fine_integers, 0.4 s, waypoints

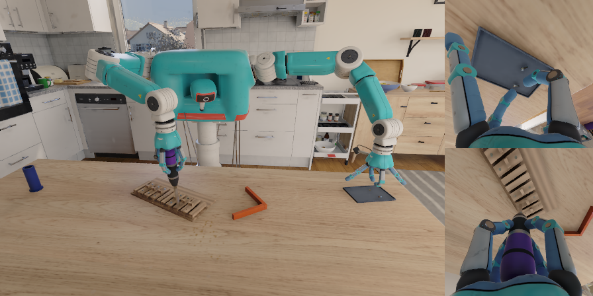R 487 -21 175, -1 2 -100, 17 98 2, 29, tips 0 -21 123, 21 0 122, 0 22 122, -21 0 123. L 303 692 44, 4 1 -100, -100 7 -4, 19, tips 0 18 111, 95 0 110, 0 -14 111, -95 0 110. Base. Camera 1140 234 535, -91 -12 -40, -13 99 -2
48703,-2126,17490,-2739,-31179,-339,2904,0,-2053,12283,2146,0,12172,0,2192,12198,-2073,0,12253,30327,69168,4440,-21142,22679,-284,1899,0,1789,11143,9504,0,10966,0,-1449,11142,-9497,0,10972,0,0,0

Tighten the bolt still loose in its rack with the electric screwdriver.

48697,-2189,16912,-2739,-31170,-323,1411,200,-545,11586,-954,800,10172,800,-1108,10100,220,1000,10965,29307,68941,4774,-19690,24319,-2,590,0,1489,10743,8726,0,11601,0,-449,10542,-8717,0,11608,11,3,-5
